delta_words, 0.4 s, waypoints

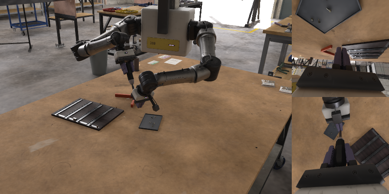R -79 464 1285, 29 81 -51, -87 0 -49, 27. L -24 601 1186, -24 87 43, -87 0 -49, 2. Base. Camera 705, 1 43 90, 100 -2 0

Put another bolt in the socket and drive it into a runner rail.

R right 1 down 1 near 1 tipaway 1 close 27 L up 4 tipnear 6 tipright 4 close 2 B500500500
